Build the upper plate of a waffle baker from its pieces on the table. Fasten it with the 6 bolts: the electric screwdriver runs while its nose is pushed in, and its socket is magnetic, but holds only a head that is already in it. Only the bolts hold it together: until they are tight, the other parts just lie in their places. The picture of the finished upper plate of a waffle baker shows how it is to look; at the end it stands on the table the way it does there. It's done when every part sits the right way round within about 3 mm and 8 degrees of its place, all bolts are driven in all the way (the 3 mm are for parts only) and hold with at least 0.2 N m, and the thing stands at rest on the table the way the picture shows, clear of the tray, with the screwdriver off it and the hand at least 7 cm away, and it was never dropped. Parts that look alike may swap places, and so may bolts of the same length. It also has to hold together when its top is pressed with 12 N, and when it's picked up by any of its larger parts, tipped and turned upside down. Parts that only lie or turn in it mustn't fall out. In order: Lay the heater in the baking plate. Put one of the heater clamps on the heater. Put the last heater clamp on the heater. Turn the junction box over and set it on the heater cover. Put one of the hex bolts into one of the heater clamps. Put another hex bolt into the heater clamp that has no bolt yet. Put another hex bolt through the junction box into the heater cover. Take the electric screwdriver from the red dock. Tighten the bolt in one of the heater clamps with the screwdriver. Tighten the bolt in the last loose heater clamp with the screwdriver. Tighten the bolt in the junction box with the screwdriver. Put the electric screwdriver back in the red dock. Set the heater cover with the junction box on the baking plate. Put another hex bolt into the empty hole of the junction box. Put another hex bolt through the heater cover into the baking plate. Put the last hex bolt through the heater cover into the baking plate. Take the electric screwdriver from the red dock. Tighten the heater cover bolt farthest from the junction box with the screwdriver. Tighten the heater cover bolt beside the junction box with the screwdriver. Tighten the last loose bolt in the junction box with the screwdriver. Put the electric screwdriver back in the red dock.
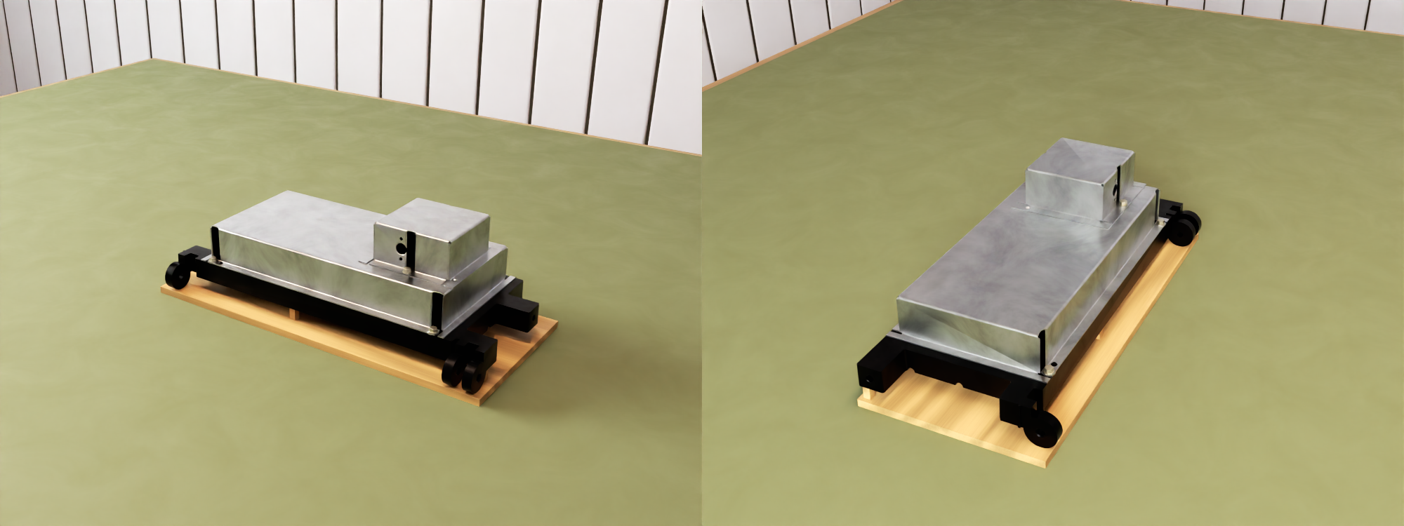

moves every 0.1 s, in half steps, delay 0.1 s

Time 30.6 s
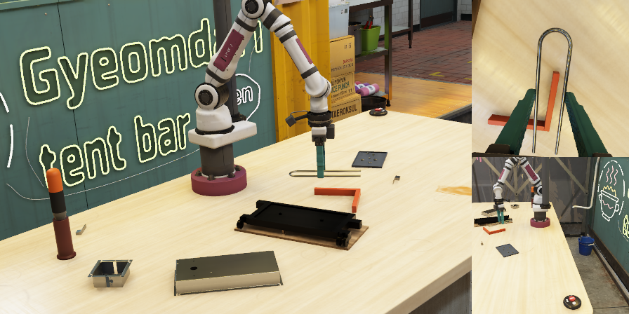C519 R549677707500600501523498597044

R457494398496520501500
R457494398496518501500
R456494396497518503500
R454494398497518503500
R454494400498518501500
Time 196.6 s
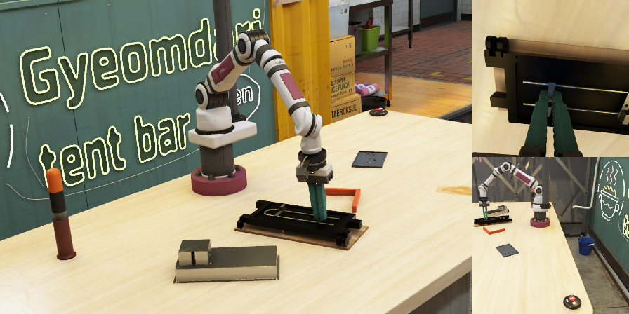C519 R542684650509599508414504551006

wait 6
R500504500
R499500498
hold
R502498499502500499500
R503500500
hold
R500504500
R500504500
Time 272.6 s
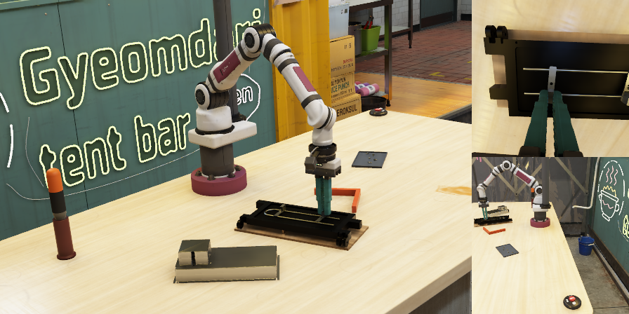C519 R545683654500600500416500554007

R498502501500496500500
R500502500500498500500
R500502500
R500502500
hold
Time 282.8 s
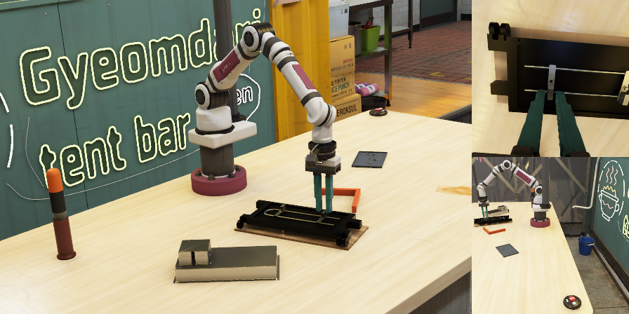C519 R545679656500600502416499555016

R527474574524550504500
R536492594528558506500
R541506606529560510500
R545510611529560513500
R545510611528558516495
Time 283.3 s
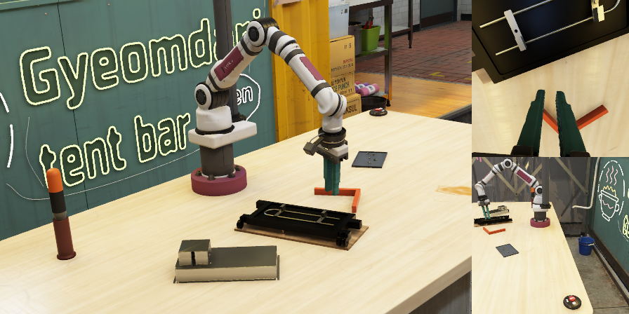C519 R555676679499597523453479586016

R542510611530556517500
R541508609531556521500
R539508610530556524500
R539510610529556526500
R541510609529554528500
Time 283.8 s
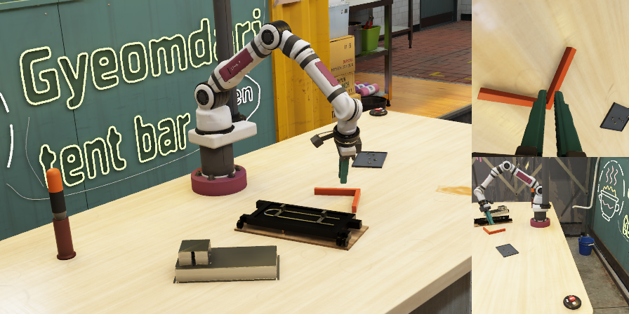C519 R566679707499588547505453588011

R542510608530552530500
R542508608530550533500
R542508608529548536500
R543508609529548538500
R543506609530546540500
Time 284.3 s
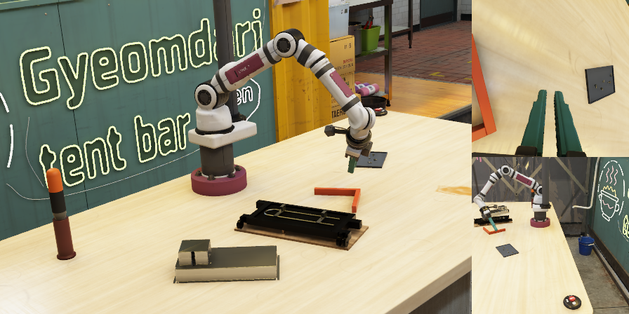C519 R577681735498574567556445562011

R544506607530544543500
R542506605528540544500
R541504606528538547500
R539504608529536548500
R540506605528534550500
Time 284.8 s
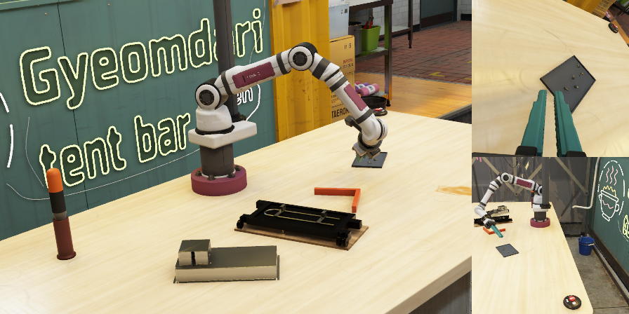C519 R588682762498554584591465525011

R538508596527532548500
R533506581523526543500
R528504565518520534500
R520508546515514524500
R513514531511510517500
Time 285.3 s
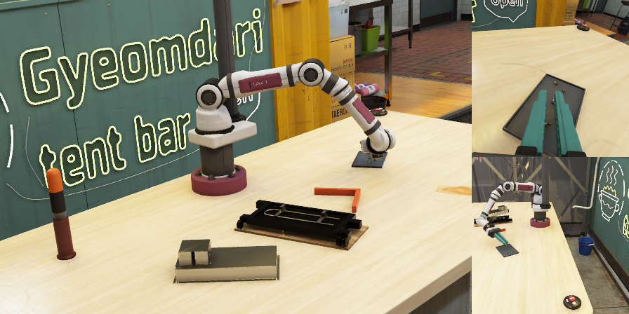C519 R596684781499538593600497502011

R508520519
R505520512
R504518505
R501514502
R500510500
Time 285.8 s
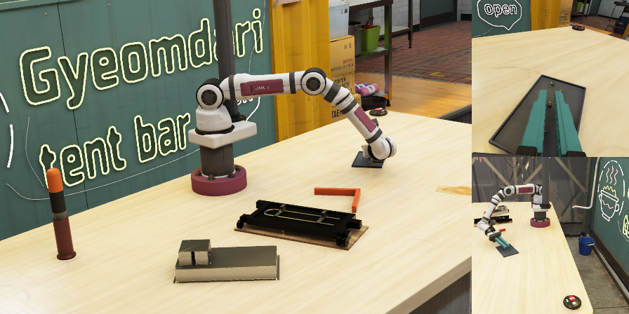C519 R597688784500535593600500500011

R499508498
R502506499
R502504499
hold
hold
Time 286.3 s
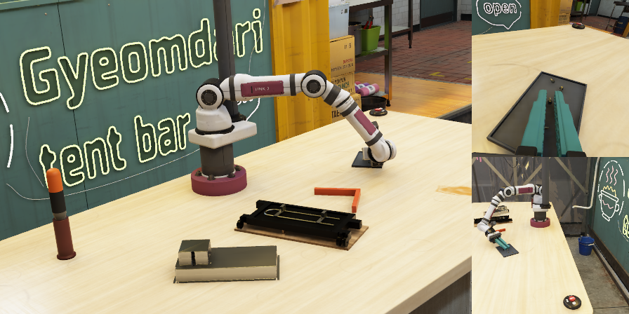C519 R597690784500536593600500500011

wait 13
R500502500500502500500
R502506499
R502506499500502500500
R500504500
R500502500
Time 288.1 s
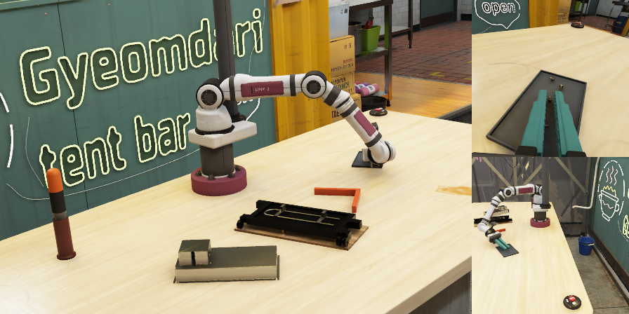C519 R598691784501535593600500499011

R500502500
hold
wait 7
R500500500500500500497
hold
hold
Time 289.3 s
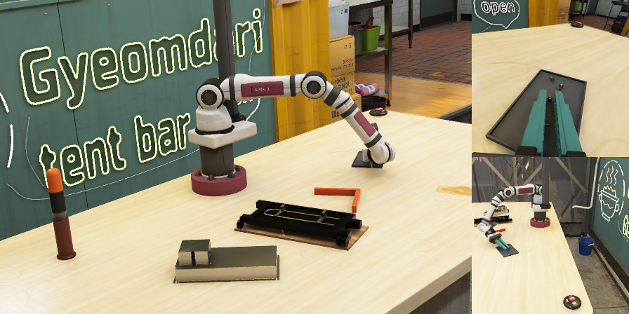C519 R598691784501536593600500499009

R500500500500500500497
hold
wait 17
R500488500497498497500
R499470498495496491500
R488460476489490478500
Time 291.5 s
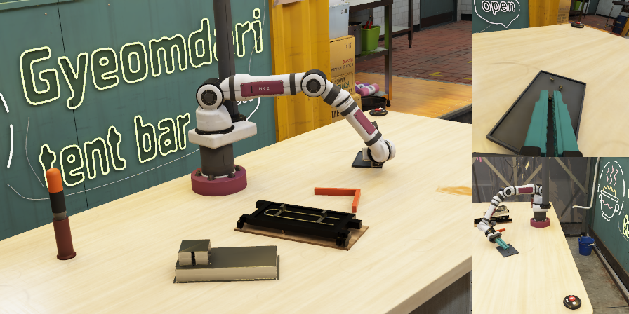C519 R598688784501537593600497500006

R475462445482484463500
R467472419477478454500
R461486402475472451500
R459494397475470451500
R460498398475468454500
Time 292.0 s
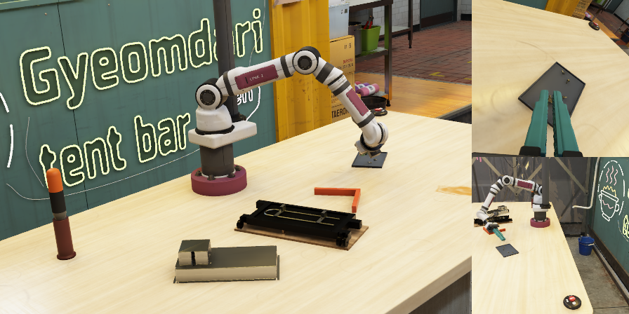C519 R589682764503554584589461522006

R461498400474466456500
R459496399473464458500
R457494398473460458500
R459494397473460460500
R459494397474458462500
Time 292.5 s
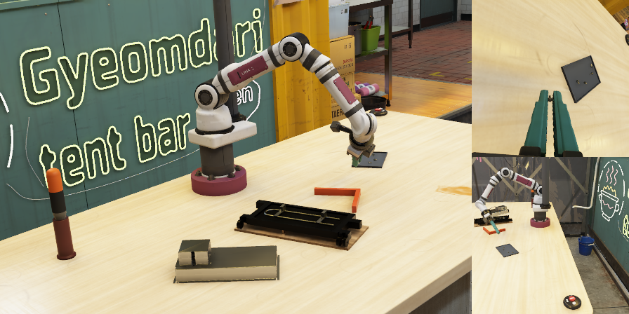C519 R579680737503571571557441557006

R459492394474456465500
R458492395472456466500
R456494396473454468500
R456498396473452470500
R458500392473452470500
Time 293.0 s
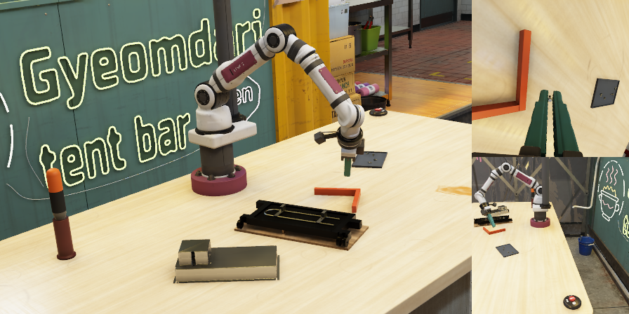C519 R567678711503584554510446584006

R458498392473450473500
R456496393472448476500
R456494393471448477500
R459492394471448480500
R459490394470448483500
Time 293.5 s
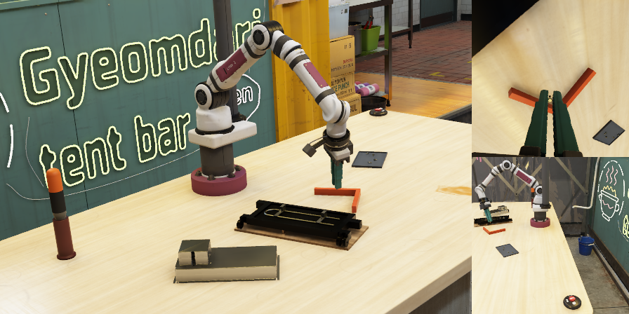C519 R556677684504594534460470587006

R459488394472446484500
R460488395473446486500
R461490400473446489500
R466494411474452493500
R471500428479460497500
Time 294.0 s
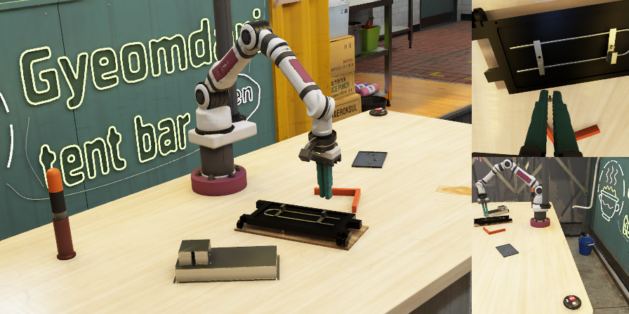C519 R546674658504599514422494563006

R480510444485472497500
R485518460489482499500
R491522476
R495522488
R496518495
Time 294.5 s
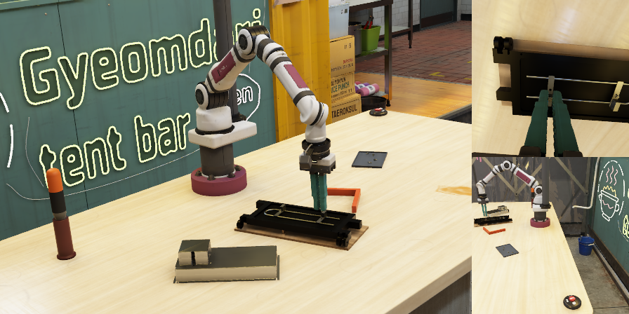C519 R542678649503600507414500551006

R499514498
R500510500
R500508500
R500506500
R502504499
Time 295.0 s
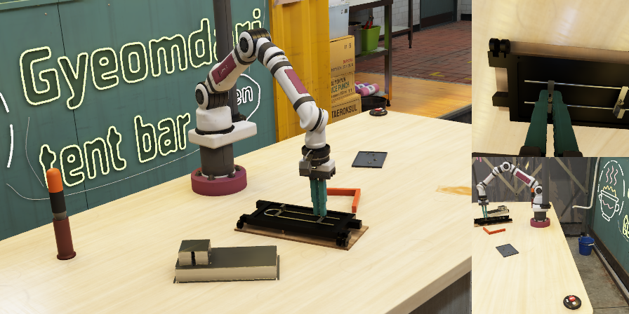C519 R542681649503600506414500551006

hold
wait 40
R497502500
R497504500
R499506498
R499506498
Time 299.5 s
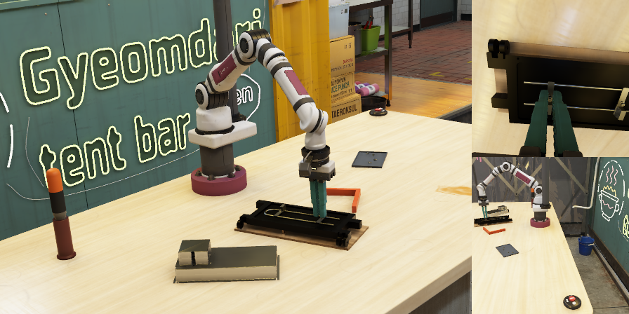C519 R542682649503600506414500551006

R499506498
hold
hold
hold
hold
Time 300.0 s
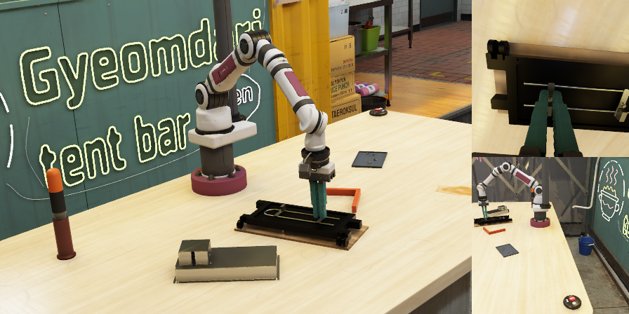C519 R542682649504600507414500551006

hold
hold
hold
R498502501
R500500503498498501500
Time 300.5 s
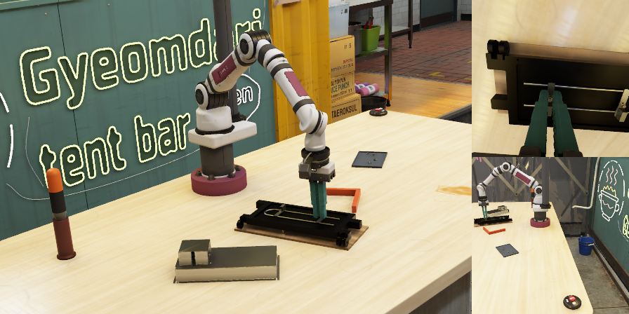C519 R542682649504600507414500551006

R503498503
R503498503499500498500
R503498503499500496500
R501500502496500495500
R500502500499500498500
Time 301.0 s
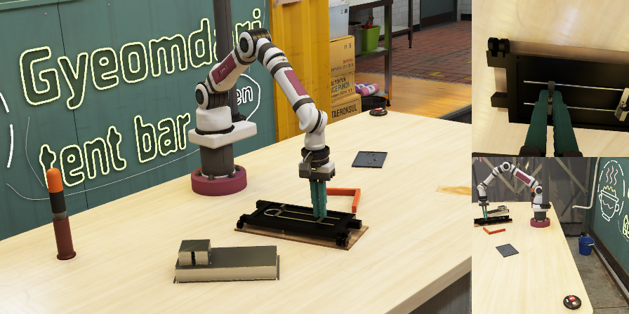C519 R542682650505600505414502551006

R501500502504500499500
R501500502504500502500
R499502498501500504500
R499504498498500504500
R499504498497500500500
